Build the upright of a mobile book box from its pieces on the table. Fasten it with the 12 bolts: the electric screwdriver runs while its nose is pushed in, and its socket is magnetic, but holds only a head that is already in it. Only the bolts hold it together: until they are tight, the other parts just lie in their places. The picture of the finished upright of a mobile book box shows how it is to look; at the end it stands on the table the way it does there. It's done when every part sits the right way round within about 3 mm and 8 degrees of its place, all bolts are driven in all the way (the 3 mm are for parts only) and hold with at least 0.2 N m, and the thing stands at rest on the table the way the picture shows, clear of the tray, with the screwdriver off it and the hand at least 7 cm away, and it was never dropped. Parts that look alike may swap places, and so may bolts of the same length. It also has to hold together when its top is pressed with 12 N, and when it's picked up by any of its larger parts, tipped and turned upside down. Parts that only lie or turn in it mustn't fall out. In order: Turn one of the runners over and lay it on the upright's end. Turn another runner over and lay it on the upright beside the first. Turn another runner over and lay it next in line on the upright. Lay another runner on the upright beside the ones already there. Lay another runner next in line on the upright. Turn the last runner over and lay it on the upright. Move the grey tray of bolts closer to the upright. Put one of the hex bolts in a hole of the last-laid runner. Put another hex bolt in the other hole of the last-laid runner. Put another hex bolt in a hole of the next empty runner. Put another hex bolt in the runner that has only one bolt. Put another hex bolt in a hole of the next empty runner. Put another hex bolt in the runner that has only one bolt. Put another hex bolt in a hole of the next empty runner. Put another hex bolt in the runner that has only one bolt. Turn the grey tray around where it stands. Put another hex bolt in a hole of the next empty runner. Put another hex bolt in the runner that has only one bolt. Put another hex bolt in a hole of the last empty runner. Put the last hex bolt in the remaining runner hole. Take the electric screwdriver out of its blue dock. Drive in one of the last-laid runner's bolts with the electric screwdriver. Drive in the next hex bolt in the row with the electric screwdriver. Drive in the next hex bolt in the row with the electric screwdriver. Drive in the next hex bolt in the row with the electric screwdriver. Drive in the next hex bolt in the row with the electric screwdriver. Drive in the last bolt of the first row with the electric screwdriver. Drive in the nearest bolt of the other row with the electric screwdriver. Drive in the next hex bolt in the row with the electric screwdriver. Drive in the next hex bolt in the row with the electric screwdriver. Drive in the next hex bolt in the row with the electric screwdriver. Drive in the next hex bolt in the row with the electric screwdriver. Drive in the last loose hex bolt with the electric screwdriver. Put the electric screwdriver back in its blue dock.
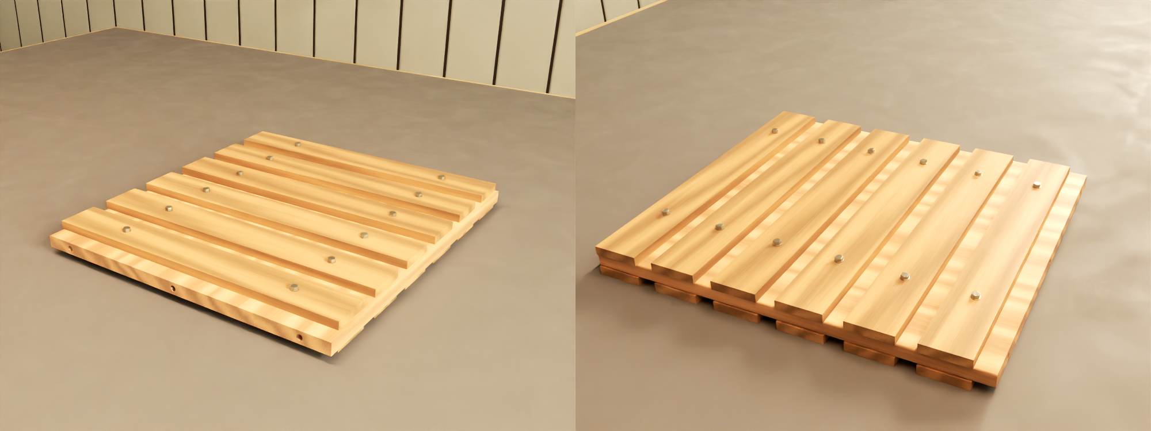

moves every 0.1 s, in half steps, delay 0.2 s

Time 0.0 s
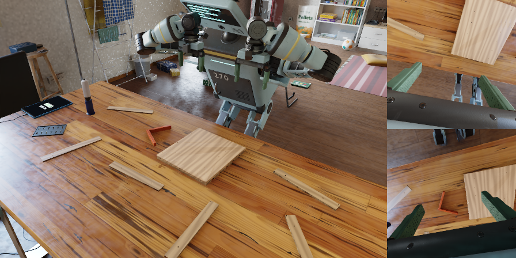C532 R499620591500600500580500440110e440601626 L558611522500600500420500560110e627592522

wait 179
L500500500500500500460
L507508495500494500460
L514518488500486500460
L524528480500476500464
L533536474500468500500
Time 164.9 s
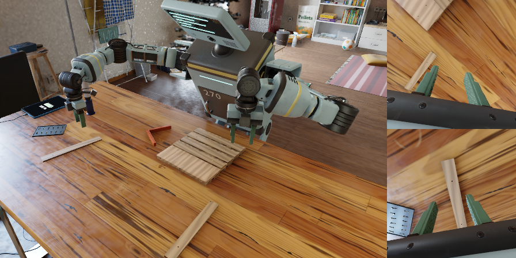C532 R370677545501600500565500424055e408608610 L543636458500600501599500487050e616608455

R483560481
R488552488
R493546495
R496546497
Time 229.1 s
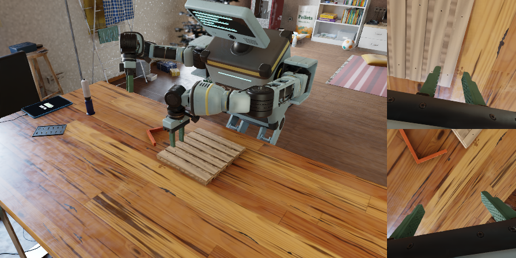C532 R428636558499593464522465409110e433617648 L486670504500600501437500422041e561611486

R467500502501534486500e500494498
R467500504503534486500
R464500506502532488500
R464504506502532488500
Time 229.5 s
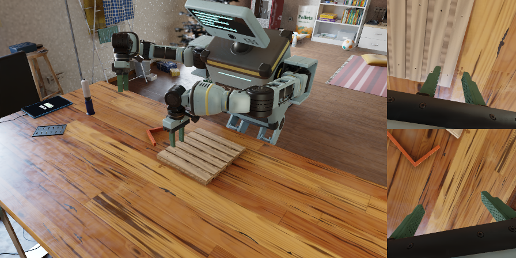C532 R420636559501594465492465407110e433616647 L485670504500600500437500422041e561610486

R465500504501534486500
R467500504501534486500
R467500504502532488500
R467500502502532488500
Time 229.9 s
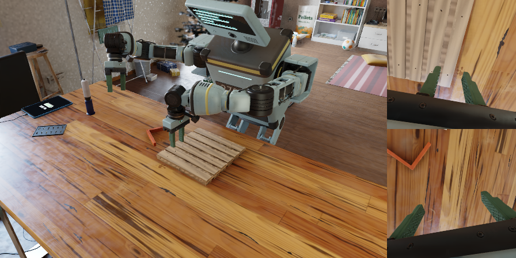C532 R413636560502594465468468411110e432617646 L486670504500600500437500422041e560611486

R467500502503534486500
R465498504503534486500
R465498504502532488500
R467500504502532488500
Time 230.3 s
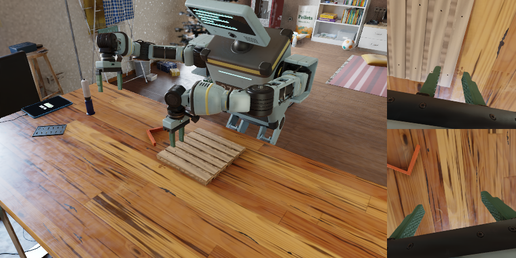C532 R406636560503594467444474421110e432616643 L486670504500600500437500422041e561611486

R466502506502534488500
R467500504502534488500
R467500504502534488500
R465500504502534488500e497490483
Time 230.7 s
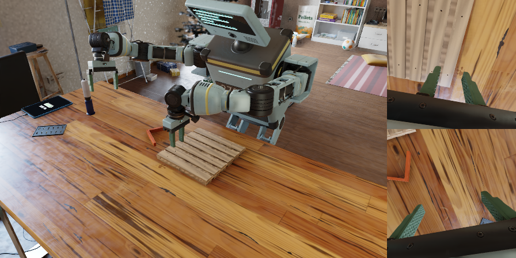C532 R398636562503595468424481438110e431616640 L486670504500600500437500422041e561611486

R465500504504532489500
R465500504504532489500
R467502504502534488500
R467500502502532488500
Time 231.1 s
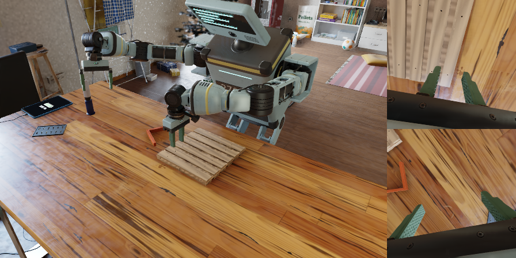C532 R391636562504595469410491458110e430615635 L486670504500600500437500422041e561610486

R471500503504528491500
R479500502503522493500
R487500502501512496500
hold
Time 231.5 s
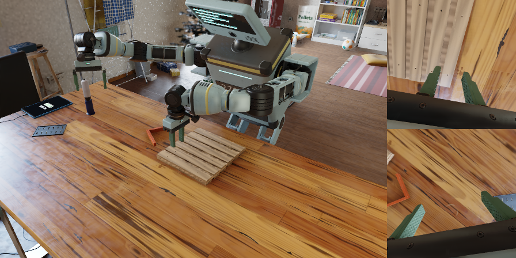C532 R384636563506595470402499480110e430613631 L486670504500600500437500422041e561610486

hold
hold
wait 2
B501497500
B503492500
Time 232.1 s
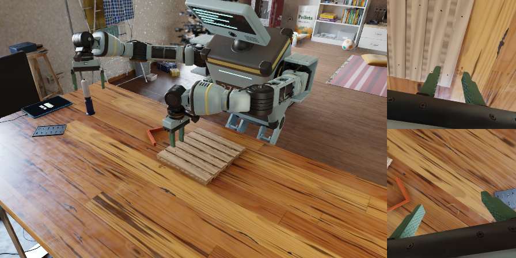C532 R383636563506595470401500483110e430613630 L486670504500600501437500422041e561610486

B505487500
B507483500
B508479500
B510475500
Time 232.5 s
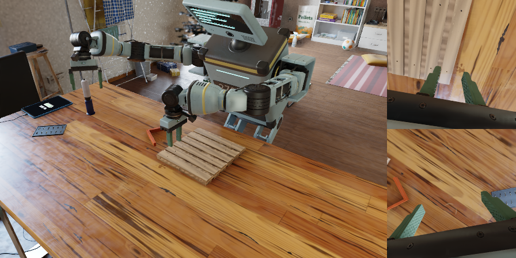C532 R378636564505595470401500483110e425613632 L481670506500600501437500422041e555610488

B511472500
B512470500
B513467501
B514465501
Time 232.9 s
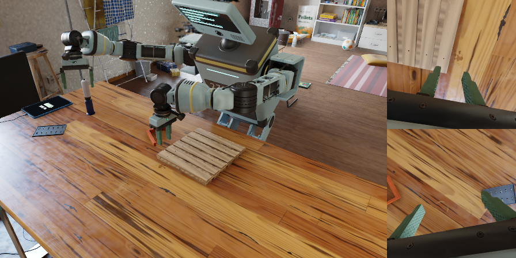C532 R364636568506595470401500483110e413613635 L466670510500600501437500422041e543610491

B514464500
B515463500
B515462500
B515462500
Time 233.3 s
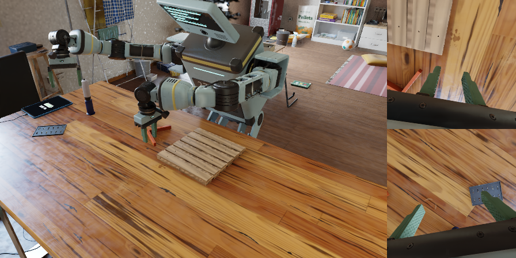C532 R349636572506595470402500483110e396613639 L452670514500600500437500422041e527610495

B514463500
B513465500
B513468500
B512470500
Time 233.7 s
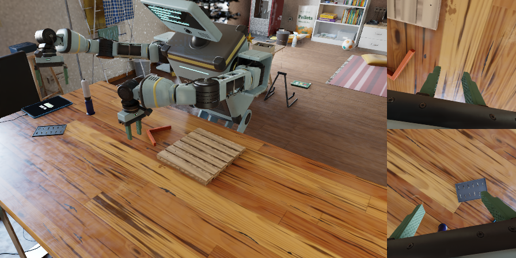C532 R332637577506595470402500483110e380613644 L435670518500600500437500422041e510610500

B511473500
B510476500
R500500500500502500500 B508480500
B506484501
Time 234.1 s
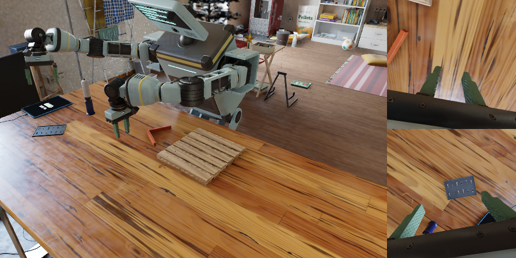C532 R320637580506595470402500483110e367613647 L423670522500600500437500422041e498610503

B504488501
B503492500
R502498500
hold
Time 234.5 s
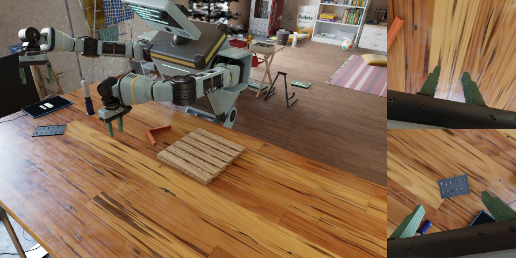C532 R314637581506595470401501483110e361613649 L417670523500600500437500422041e492610505

hold
hold
hold
hold
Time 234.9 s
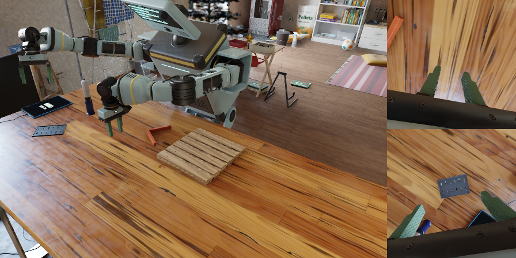C532 R314636581505595470401500483110e361613649 L417670523500600501437500422041e492610505

hold
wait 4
R500506500
R500526500
R500550502
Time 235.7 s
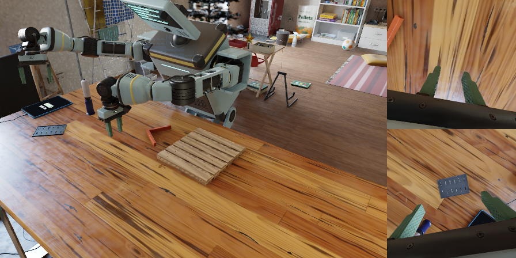C532 R314636581505595470401500483110e361613649 L417670523500600501437500422041e492610505

R500576502
R500594502
R500602502
R498606502
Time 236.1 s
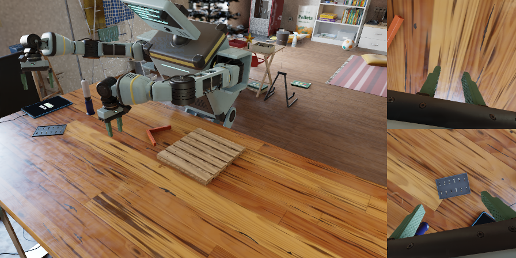C532 R314649582505595470401500483110e362619653 L417670523500600501437500422041e492610505

R498602502
R500596502
R500576502
R500552500
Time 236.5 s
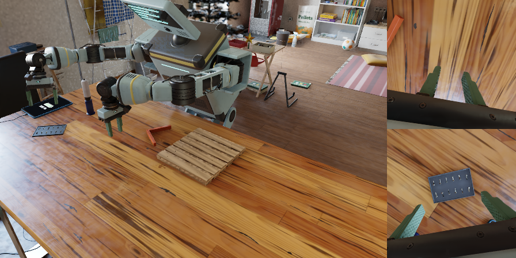C532 R314672582506595470401501483110e363627655 L417670523500600501437500422041e492610505

R500524498
hold
hold
hold
